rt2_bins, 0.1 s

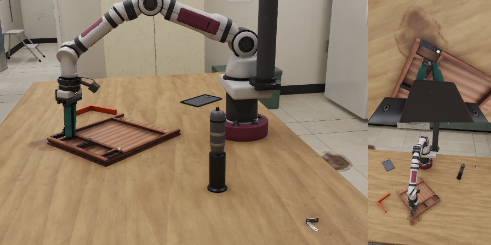R 540 -24 793, 8 1 -100, -44 -90 -4, 13. Camera 360 1285 1254, -13 -94 -33, -99 14 -2

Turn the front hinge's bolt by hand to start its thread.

0 128 127 129 126 128 145 214
